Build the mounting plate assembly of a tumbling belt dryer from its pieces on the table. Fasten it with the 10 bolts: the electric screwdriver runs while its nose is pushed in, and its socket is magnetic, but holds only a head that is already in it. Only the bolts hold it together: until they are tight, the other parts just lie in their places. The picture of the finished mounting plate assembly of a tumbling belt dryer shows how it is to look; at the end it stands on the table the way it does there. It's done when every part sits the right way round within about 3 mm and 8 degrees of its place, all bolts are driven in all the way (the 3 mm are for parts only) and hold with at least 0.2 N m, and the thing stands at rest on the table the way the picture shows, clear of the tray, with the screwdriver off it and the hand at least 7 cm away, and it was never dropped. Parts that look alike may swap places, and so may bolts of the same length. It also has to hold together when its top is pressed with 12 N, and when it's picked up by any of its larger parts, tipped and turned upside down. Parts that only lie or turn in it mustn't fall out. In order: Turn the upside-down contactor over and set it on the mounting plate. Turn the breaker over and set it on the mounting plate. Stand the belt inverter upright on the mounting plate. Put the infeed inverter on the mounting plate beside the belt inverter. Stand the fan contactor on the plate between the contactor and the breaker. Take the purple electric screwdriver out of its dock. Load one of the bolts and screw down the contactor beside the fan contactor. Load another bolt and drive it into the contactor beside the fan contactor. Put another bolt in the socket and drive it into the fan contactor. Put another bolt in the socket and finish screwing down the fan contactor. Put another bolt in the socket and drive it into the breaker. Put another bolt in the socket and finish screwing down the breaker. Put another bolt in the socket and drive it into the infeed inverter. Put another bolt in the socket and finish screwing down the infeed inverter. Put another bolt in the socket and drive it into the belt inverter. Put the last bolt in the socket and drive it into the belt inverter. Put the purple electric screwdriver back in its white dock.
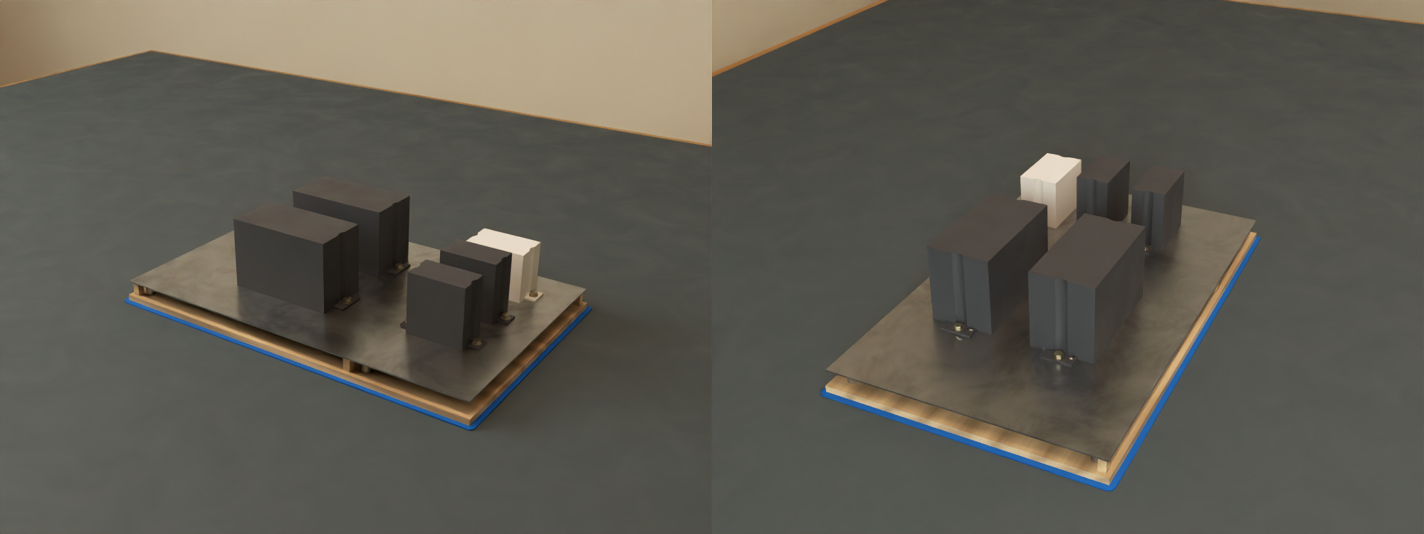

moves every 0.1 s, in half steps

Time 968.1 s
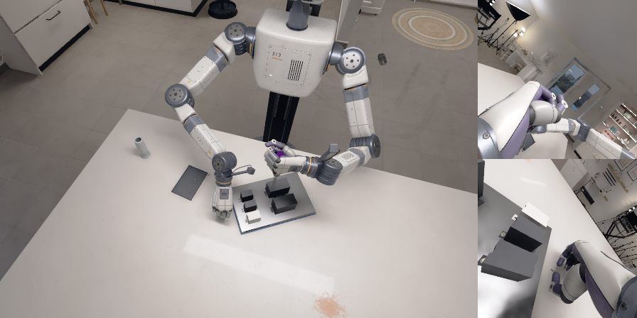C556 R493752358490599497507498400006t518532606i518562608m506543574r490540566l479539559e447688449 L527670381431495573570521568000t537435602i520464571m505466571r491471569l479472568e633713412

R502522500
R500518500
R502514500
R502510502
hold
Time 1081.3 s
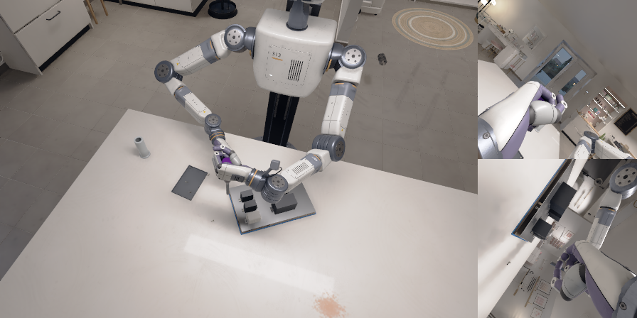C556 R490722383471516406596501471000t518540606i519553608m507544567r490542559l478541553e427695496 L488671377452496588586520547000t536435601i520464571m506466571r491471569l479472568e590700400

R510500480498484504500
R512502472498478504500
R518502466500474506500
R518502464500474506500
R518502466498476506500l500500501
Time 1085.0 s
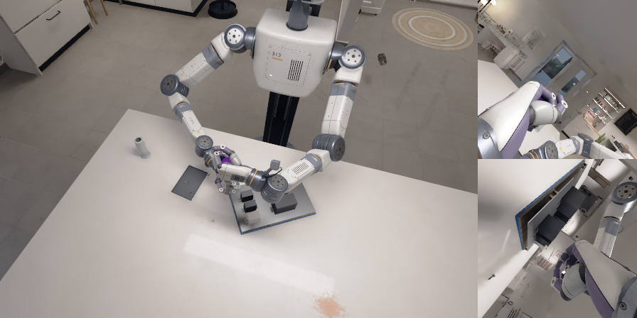C556 R496727363499513401600507500000t518540606i519553608m507544567r490542559l478541554e435702481 L488671377452496588586520547000t537435602i520464571m505466571r491471569l479472568e590700400

R500496492
hold
R500496500 Ll498487478
R502496500 Lm500492485
R502494500
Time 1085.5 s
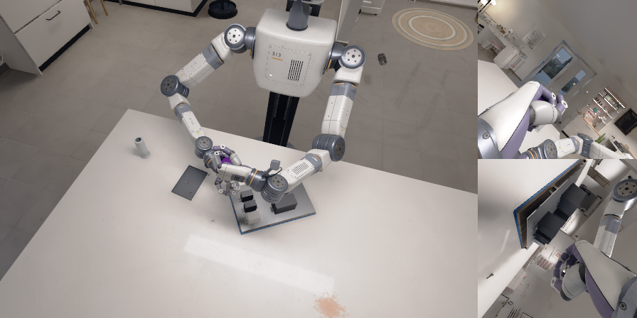C556 R496726361499513401600506500000t518540606i519553608m507544567r490542559l478541554e435702480 L488671377452496588586520547000t537435602i520464571m505466571r491471569l479472568e590700400

hold
R500496500
Li501493484
hold
R500500502t500503499
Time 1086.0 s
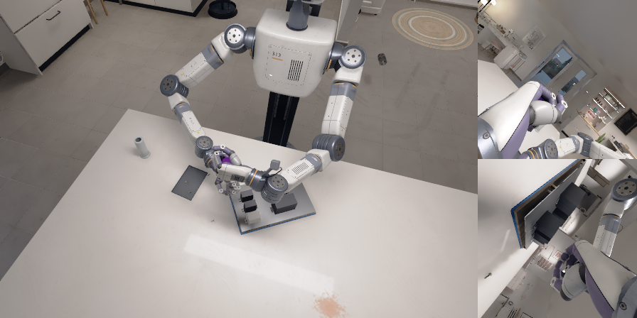C556 R496725361499513401600506500000t518540606i519553608m507544567r490542559l478541554e435701480 L488671377452496588586520547000t537435602i520464571m505466571r491471569l479472568e590700400

hold
Lt497495498
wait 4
Rt500503498i501497498
R500498500t500506497i501495497m500500499r500500499l501500499
Rt500506496i501494496m500500498r499501498l500501498
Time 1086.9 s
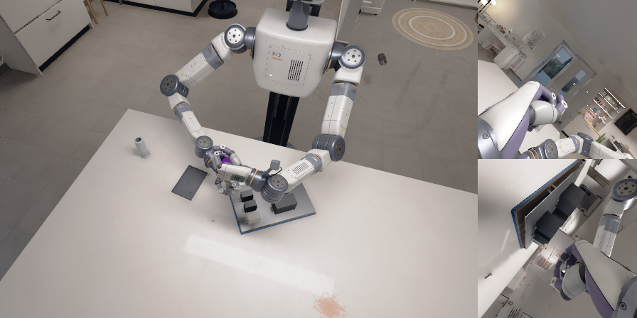C556 R496725361499513401600506500000t518540606i519553608m507544567r490542559l478541554e435701480 L488671377452496588586520547000t537435602i520464571m505466571r491471569l479473568e590700400

Rm500500497
Rr500501498l500501498
Rm500501498
hold
Rr500500499
R500502500
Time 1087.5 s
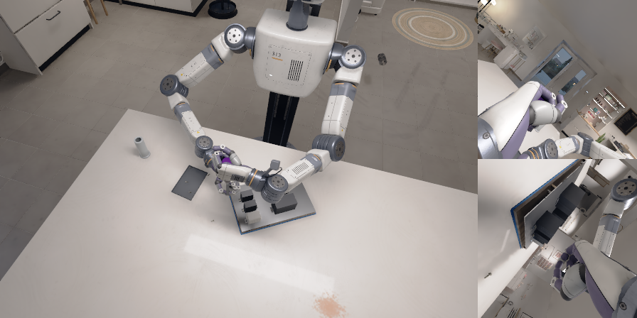C556 R496725361499513401600506500000t518540606i519553608m507545563r490543556l478542551e435701480 L488671377452496588586520547000t537435602i520464571m505466571r491471569l479473568e590700400

hold
Ll499487477
Lt498495497
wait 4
R502496500
R502494500
Ll498487477
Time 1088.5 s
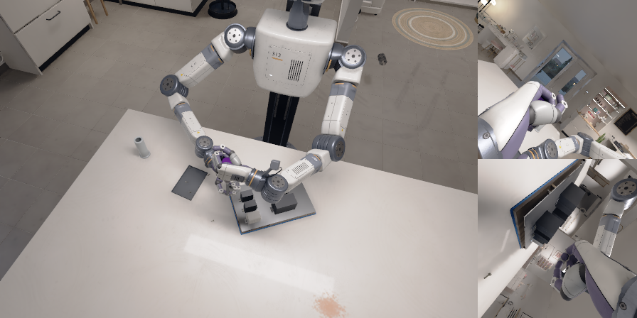C556 R496725361499513401600506500000t518540606i519553608m507545563r490543556l478542551e435701479 L488671377452496588586520547000t537435602i520464571m505466571r491471569l479472568e590699400

Lt497495497
Lm500492484
R498500502
R498502502
R500504500
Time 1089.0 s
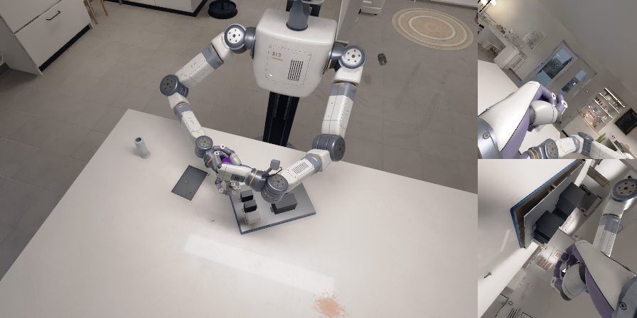C556 R496725361499513401600506500000t518540606i519553608m507545563r490543556l478542551e435701480 L488671377452496588586520547000t537435602i520464571m506466571r491471569l479473568e590699400

R500502500 Lr498486481
hold
hold
L500498502
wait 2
R500498500
R500496500 Lt497496497
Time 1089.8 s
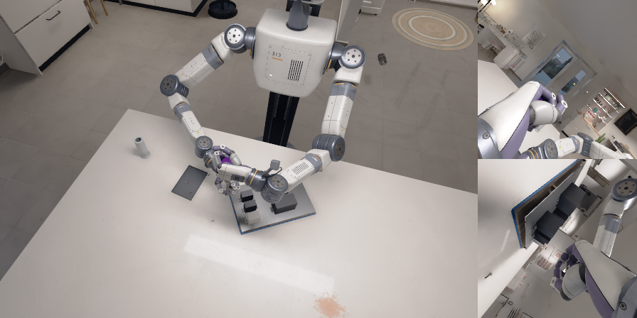C556 R496725361499513401600506500000t518540606i519553608m507545563r490543556l478542551e435701480 L488671378452496588586520547000t537435602i520464571m506466571r491471569l479473568e590700400

R500494502
hold
hold
R500502500
hold
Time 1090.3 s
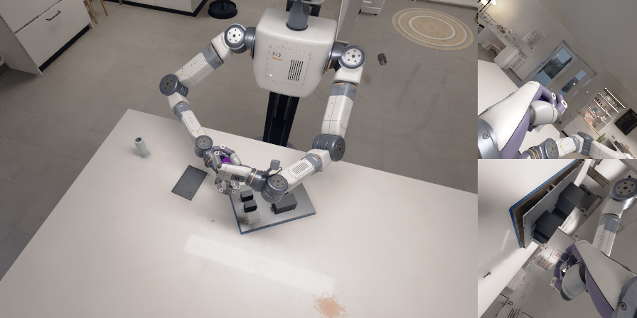C556 R496725361499513401600506500000t518540606i519553608m507545563r490543556l478542551e434700480 L488671378452496588586520547000t537434601i520464571m506466571r491471569l479473568e590700400

R500504500
Lm500492485
hold
Lt497497499r499487480
hold
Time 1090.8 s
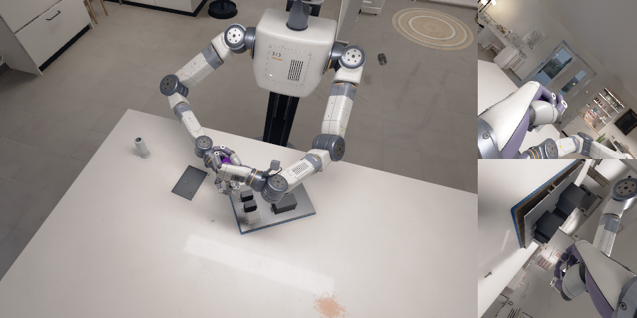C556 R496725361499513401600506500000t517540606i519553608m507545563r490543556l478542551e435701480 L488671378452496588586520547000t536434601i520464571m506466571r491471569l479473568e590700400

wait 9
Lr498487480
hold
hold
Lt498496499
hold
hold
hold
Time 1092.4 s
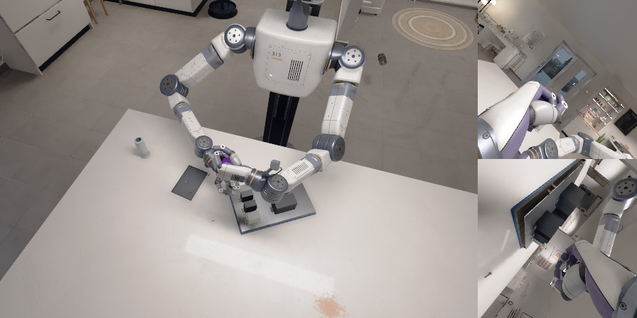C556 R496725361499513401600506500000t517540606i519553608m507545563r490543556l478542551e435701480 L488671378452496588586520548000t537435602i520464571m506466571r491471569l479473568e590700400

hold
Lt497495497
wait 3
Rt502506497
hold
Lt498495497
Li502493485
Ll499487478
hold
hold
R500502500t501505497i501495497 Lt497495497
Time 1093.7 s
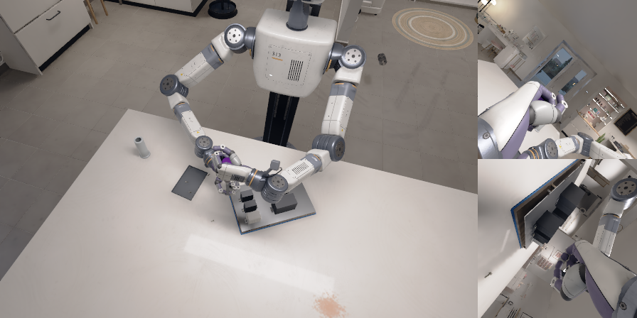C556 R496725361499513401600506500000t518540606i519553607m507545563r490543556l478542551e435701480 L488671378452496588586520548000t537435602i520464571m506466571r491471569l479472568e590700400

Rt500502499i500498499
Rt500499500i500501500
Rt500497500i500503500
R502498500t500494500i499505500 Li501493485
Rt500493501i499507500m500499505r500498503l500500502
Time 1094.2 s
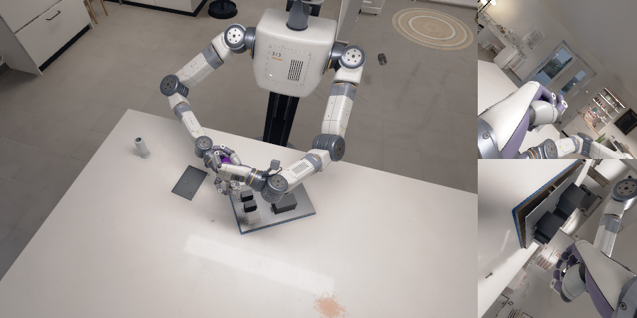C556 R496726361499513401600506500000t518536606i518557608m507545563r490543556l478542551e435701480 L488671378452496588586520547000t537435602i520464571m506466571r491471569l479472568e590700400

Rt500495500i499506500m500499506r500498506l500498505
Rm500500506r500498506l500499503
Rt500499500m500500506r500500502l501498505 Ll498487478
Rm500499505r500500502
Rr500500502
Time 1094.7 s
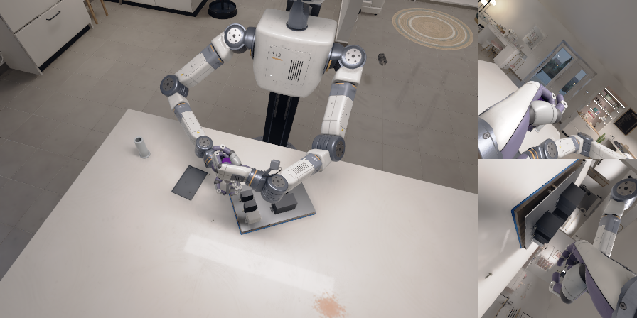C556 R496725361499513401600506500005t518533606i518562608m507544573r490540563l479539558e435701480 L488671378452496588586520547000t537435602i520464571m506466571r491471569l479472568e590700400

R500502500l500500502 L500494500
R500506502m499500501r500500502 L500490500
R500508508r500500502 L502484496498498500500
R500506512r500500502 L506484488498496498500
R500494518504504500500t500503499i500498499r500500501 L516492472498490496500
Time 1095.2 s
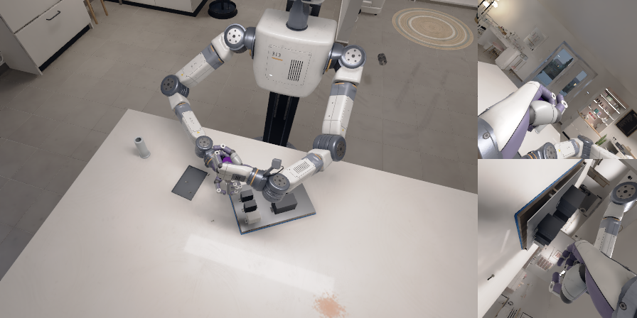C556 R496727363499513401600506500005t518532606i518562608m506543574r490540566l479539560e435702481 L488669376451497587585520549000t537435602i520464571m506466571r491471569l479472568e590699400

R502480522508510500500t501505498i501495498m500500497r500500497l500500497 L525506456500484496500m499492484
R500464518512514500500t500506497i501494497l501500497 L527518448500480496500e534504494
R496458510516518500500t500504498i501496498m500500497 L525522452500480496500
R490452506518520500500t499497502i499503502m500500502r500500502l500500502 L525522454500482496500t497496497
R490442504522522500500l500500502e483376458 L523526458500484496500
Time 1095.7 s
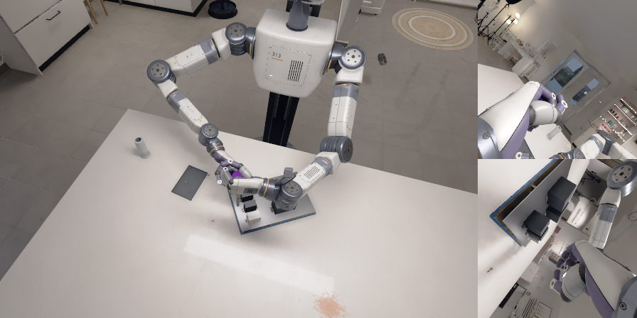C556 R495718366485525404599507486000t517536605i518559607m506543572r490540564l479539558e427679474 L494673363437497578577517562000t537434601i520464571m505466571r491471569l479472568e597700399

R488430502526528500500t500496502e495376460 L522534462500486496500
R488420498532532500500m500501502r500500502l500500501e505370458 L520540468498488496500
R480422494536536500500 L516546480498492496500i501493484
R466428494538538500500 L512554490500494498500
R454444493536538500500 L508552498
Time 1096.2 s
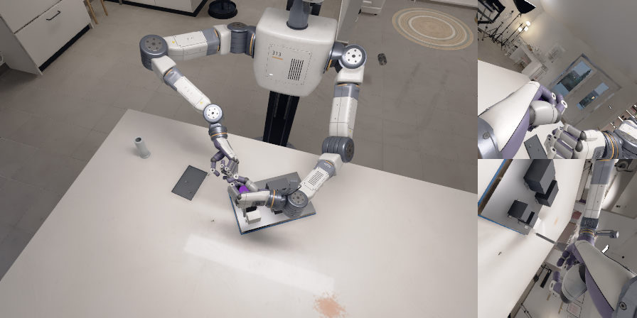C556 R488700366459550424591515461004t518534606i518561608m506544574r490540566l479539559e428647465 L498685357431498573572515568000t536434601i520464571m505466571r491471569l479472568e600703401

R450464493530534500500 L506546500t497497499m500492485
R460482495522524500500 L502534502498500498500
R468490498516516500500e514462498 L502526504
R484496500 L500518502
R494498500 L502514502
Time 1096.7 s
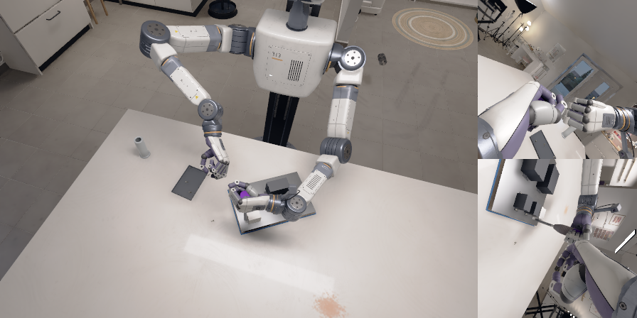C556 R479697366448560439584522450004t518534606i518561608m506544574r490540566l479539559e432634464 L499693357431498572571515568000t536435601i520464571m505466571r491471569l479472568e600707403

hold
Ll498487477
hold
hold
Lt498496499
L500498500
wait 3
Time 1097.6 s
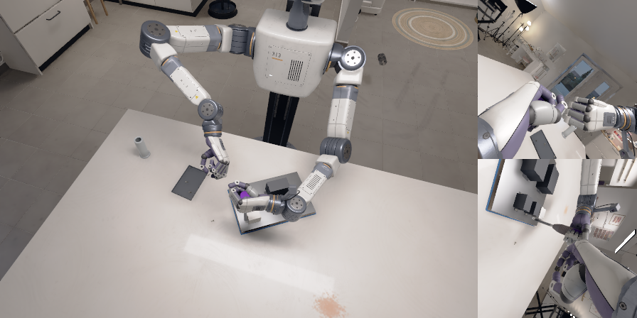C556 R479697366448560439584522450004t518534606i518561608m506544574r490540566l479539559e432634464 L499694357431498572571515568000t537435603i520464571m505466571r491471569l479473568e600707403

Lm500492484
Lt498495497
Ll499487477
Lr499487480
hold
hold
Lt497495497i502493485
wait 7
Lt497495497l498487478
Lm500492485
Lr498487480
hold
hold
hold
Li501493484
hold
hold
